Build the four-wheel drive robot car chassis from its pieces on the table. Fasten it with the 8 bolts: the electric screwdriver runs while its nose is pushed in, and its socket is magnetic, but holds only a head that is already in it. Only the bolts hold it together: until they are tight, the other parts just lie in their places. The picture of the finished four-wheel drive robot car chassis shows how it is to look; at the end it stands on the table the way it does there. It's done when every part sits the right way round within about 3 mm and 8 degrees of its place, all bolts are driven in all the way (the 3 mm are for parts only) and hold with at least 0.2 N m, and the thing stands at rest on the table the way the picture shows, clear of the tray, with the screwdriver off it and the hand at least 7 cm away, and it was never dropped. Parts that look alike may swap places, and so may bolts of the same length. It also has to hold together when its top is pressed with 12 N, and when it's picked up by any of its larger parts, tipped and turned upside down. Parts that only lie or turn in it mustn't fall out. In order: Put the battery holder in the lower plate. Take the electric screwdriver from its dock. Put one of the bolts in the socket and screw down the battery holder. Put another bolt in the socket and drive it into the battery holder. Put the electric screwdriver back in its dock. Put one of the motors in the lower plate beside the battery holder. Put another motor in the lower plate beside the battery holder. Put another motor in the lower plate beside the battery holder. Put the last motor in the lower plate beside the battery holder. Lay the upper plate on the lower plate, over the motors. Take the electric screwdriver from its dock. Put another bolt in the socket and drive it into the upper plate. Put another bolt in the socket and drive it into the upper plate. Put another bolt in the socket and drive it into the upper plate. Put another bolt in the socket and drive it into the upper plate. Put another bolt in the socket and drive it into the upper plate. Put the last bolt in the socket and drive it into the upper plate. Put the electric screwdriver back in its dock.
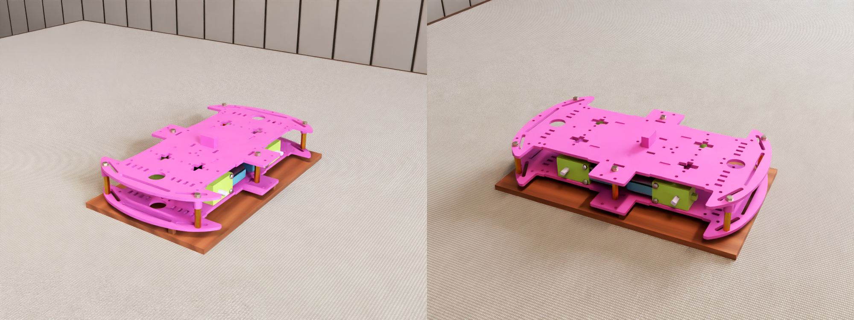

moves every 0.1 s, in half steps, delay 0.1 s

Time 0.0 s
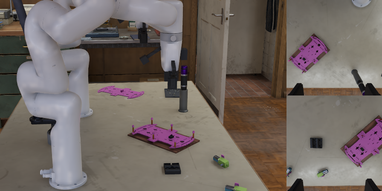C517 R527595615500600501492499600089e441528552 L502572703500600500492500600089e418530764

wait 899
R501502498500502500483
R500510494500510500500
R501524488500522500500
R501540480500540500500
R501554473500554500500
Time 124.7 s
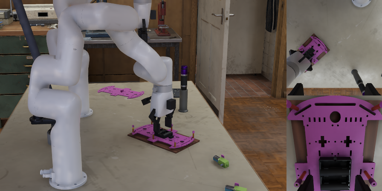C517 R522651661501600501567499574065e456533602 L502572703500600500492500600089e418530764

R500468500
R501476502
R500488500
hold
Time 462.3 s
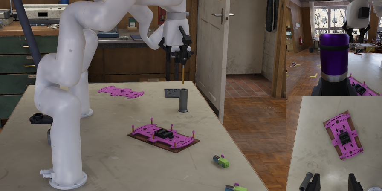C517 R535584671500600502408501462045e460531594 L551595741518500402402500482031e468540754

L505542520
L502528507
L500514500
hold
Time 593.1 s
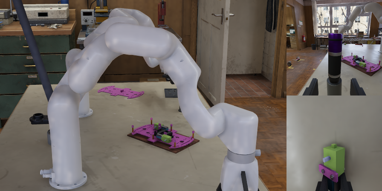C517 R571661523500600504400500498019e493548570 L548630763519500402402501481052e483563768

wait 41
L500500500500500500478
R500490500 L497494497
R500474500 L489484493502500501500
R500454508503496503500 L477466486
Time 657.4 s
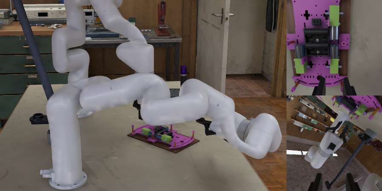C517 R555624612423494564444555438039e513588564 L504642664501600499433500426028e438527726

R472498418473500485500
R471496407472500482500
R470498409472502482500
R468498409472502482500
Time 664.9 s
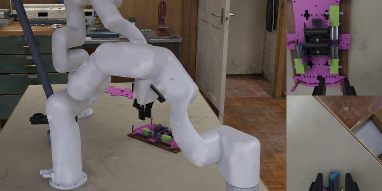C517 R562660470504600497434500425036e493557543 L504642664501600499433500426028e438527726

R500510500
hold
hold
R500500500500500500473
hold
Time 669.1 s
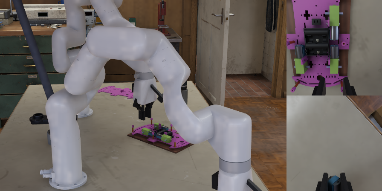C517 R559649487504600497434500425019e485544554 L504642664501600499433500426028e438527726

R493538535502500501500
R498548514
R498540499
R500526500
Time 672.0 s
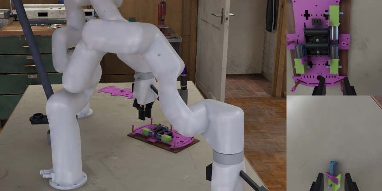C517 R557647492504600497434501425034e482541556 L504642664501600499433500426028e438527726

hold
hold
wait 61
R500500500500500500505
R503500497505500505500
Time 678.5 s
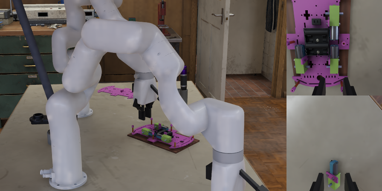C517 R557647492504600498434501425035e482541556 L504642664501600499433500426028e438527726

R508500492510500511500
R512498487516500519500
R515498483521502524497
R512500487519502522500
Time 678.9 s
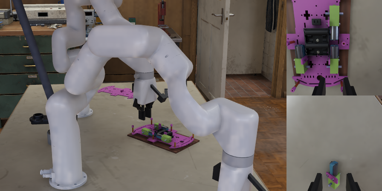C517 R560647489490599510434500425039e489549550 L504642664501600499433500426028e438527726

R508500492514500516500
hold
R502500499
hold
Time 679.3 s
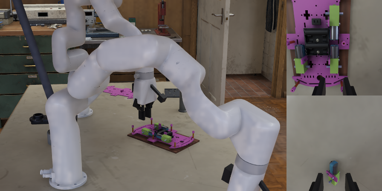C517 R561647489485598514434500425036e493555547 L504642664501600499433500426028e438527726

hold
hold
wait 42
R497510503
R495520505
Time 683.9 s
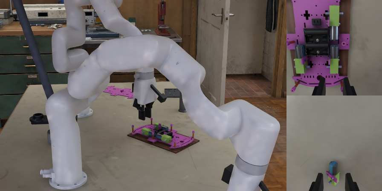C517 R561647489485598514434501425036e493555547 L504642664501600499433500426028e438527726

R492536508
R491544510500498500500
R493546511
R496536507
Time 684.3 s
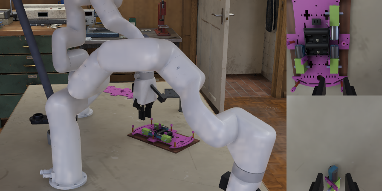C517 R559657491484598514435500424036e494556547 L504642664501600499433500426028e438527726

R497524503500500500500
R497518503
R499508502
hold
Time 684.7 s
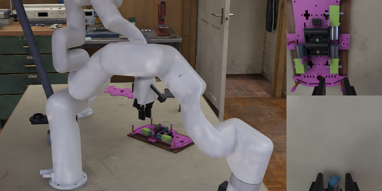C517 R559661492484598514435501424036e495557547 L504642664501600499433500426028e438527726

hold
R500500500500500500473
hold
hold
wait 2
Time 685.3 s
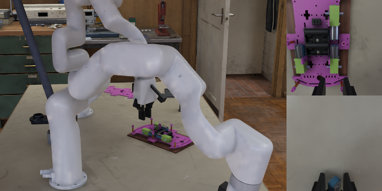C517 R559661492484598514435501424020e495557547 L504642664501600499433500426028e438527726

hold
hold
hold
hold
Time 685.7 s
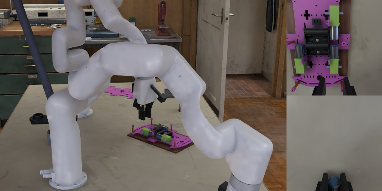C517 R559661492484598514435501424019e495557547 L504642664501600499433500426028e438527726

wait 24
L502498501500500500505
R498490499 L509494496500494500500
R498478501 L519486492498484499500
R499456510500504500500 L535472484498468501496
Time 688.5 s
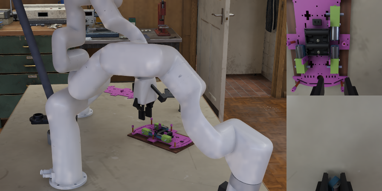C517 R558660492484598514435500424019e494556547 L506641664501600499435500424033e438527726

R497442526502510501500 L554456477496454501500
R493448550505520503500 L563446471494446500500
R489466574507528506500 L569442466493442502500
R487482590509532506500 L571442465495440505500
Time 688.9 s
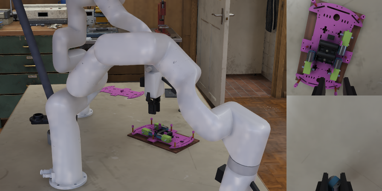C517 R557649500485597518426501433019e489548552 L518631658501600495467496406029e443529723

R488482592509534506500 L573442466495442505500e529516468
R488484592510534509500 L571444467495442505500
R490486601510534509500 L571442465493440504500
R489484598510534511500 L569444464493440504500
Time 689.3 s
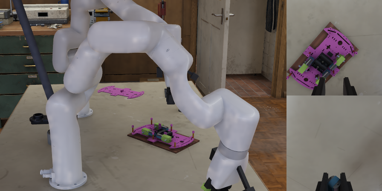C517 R555646521486595529411501454019e483541559 L534618651501600491513491401029e450532716

R488484592510534511500 L566448468495442505500
R486490593510536511500 L558464468495450505500
R485490595509534513500 L548486475495460505500
R485488597509532513500 L527508482497476503500
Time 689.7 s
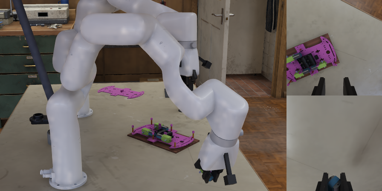C517 R552643542488591538402495480019e476535565 L547609644501599487551488415029e459539710

R485486597511532513500 L511516488
R485484595510534515500 L503512497
R486486593510534515500 L498508499500500500500
R490486594510530515500
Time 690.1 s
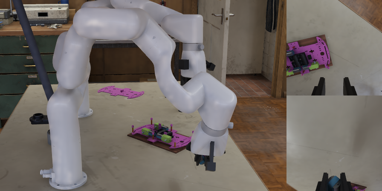C517 R548639566489586549402484507019e469531569 L550611642501599486558488419029e460540708

R487488598510530517500
R488488592510530517500
R489486588512532518500
R490486594511530520500
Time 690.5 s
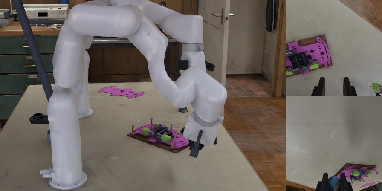C517 R546637584490581557408471526019e464529571 L550611642501599486558488419029e460540708

R489486596509530519500
R487486598511528520500
R488486594511528520500
R490486594511528521500
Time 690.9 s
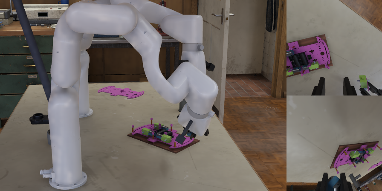C517 R544634605492575566421455542019e460528574 L550611642501599486557488419029e460540708

R490486594511528521500
R491488582511524520500
R490490568508518517500
R493492544505514512500
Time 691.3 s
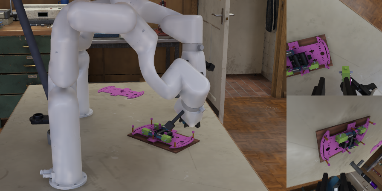C517 R541631626494568573441439552019e458528576 L549611642501599486557488419029e460540708

R497494528505508505500
R501498513503504503500
hold
R500498500
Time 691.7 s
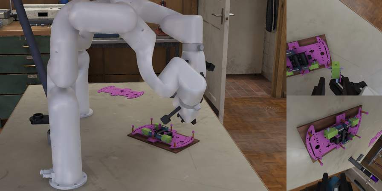C517 R541630630495566575445436553019e458528577 L550611642501599486558488419029e460540708

hold
hold
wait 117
L500502500
L501512498
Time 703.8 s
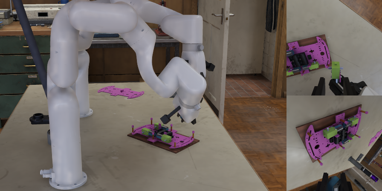C517 R541630630495566575445436553019e458528577 L550611642501599486557488419029e460540708

L502526494
L503542490502502501500
L503546488
L501542490
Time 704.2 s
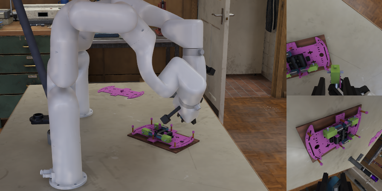C517 R541630630495566575445436553019e458528577 L550619640501599487557489418029e462542706

L500532494
L499522496
L499516498
hold
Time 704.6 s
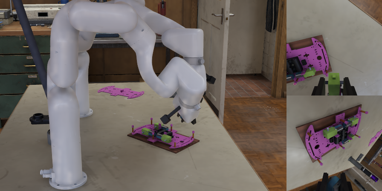C517 R541630630495566575445436553019e458528577 L550625639501599487557489418029e463543705

hold
L501498502500500500479
hold
hold
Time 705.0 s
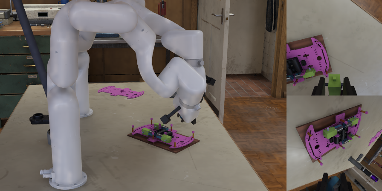C517 R541630630495566575445436553019e458528577 L550625639501599487557489418029e463543705

hold
hold
hold
hold
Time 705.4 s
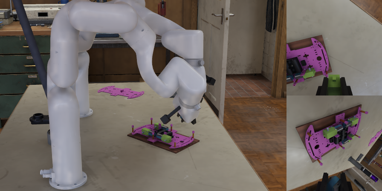C517 R541630630495566575445436553019e458528577 L550625639501599487557489418018e463543705

hold
hold
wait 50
R500500500500500500515
hold
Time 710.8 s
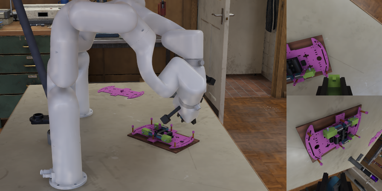C517 R541630630495566575445436553019e458528577 L550625639501599487557489418018e463543705

hold
hold
hold
hold
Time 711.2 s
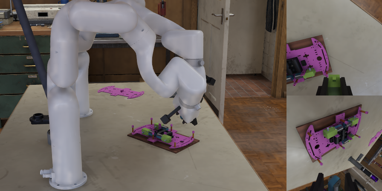C517 R541630630495566575445436553034e458528577 L550625639501599487557489418018e463543705

R501498498
R501490490
R502476476
R505462458
R508450446 L500502500502502501500
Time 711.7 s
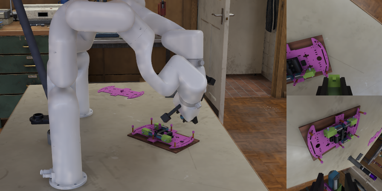C517 R541624623495566575445436553034e455527575 L550625639501599487557489418018e463543705

R509444436 L497504505504510499500
R506444437 L493510511506524500500
R504450445 L489514518511542499500
R502462459 L489522526515554500500
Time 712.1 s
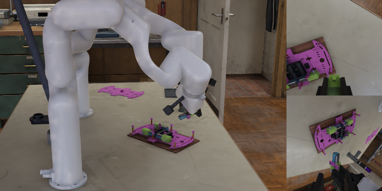C517 R542613611495566575445436554034e449526572 L548628642500600494535494407018e463543705

R503474472 L487526527516560502500
R502486486 L486526529515564504500
R502494494 L485526527515564506500
L486526529514564508500
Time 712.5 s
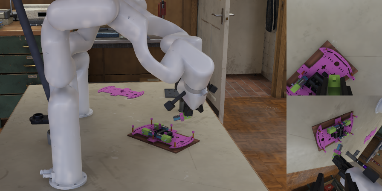C517 R543610608495566575445436553034e449526571 L546633648497600505494504400018e464544705

L484526529516564510500
R500500500 L487528532515562512500
L486534529513562514500
L488544524511554513500
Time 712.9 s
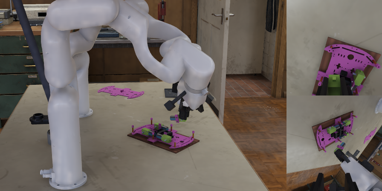C517 R543610608495566575445436553034e449526571 L543639654494598518447512416018e466546705

L493556513508534510500
L498558508505516505500
L501540504
L500520500
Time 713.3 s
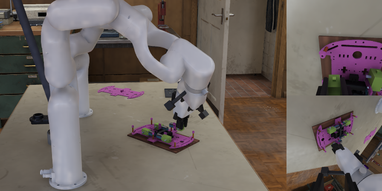C517 R543610608495566575445436553034e449526571 L542650656492597523433512426018e469549703

L499510502
hold
hold
hold
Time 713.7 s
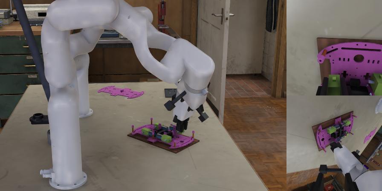C517 R543610608495566575445436553034e449526571 L542652657493597523434512426018e469550703

hold
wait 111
L498506499
L498514499
L496516501
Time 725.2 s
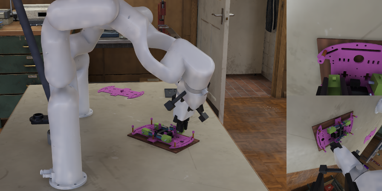C517 R543610608495566575445436553034e449526571 L541654657492597523434512426018e470550703

L498510501
L500504500500500500500
hold
L498504501
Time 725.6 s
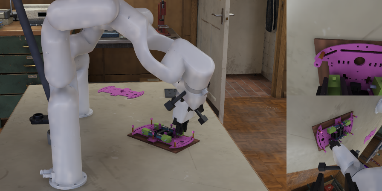C517 R543610608495566575445436553034e449526571 L541654657492597523434512426018e470550703

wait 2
L496504501
hold
L496504501
hold
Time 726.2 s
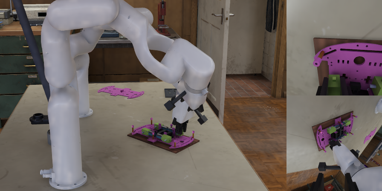C517 R543610608495566575445436553034e449526571 L541654657492597523434512426018e470550703

L496504499
L496504501
L494504500
hold
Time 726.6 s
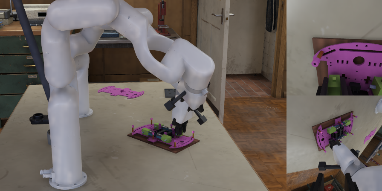C517 R543610608495566575445436553034e449526571 L541655657493597523434512426018e469550703

L496504501
L498504501498500508500
L501506502494500515500
L503506503493500517500
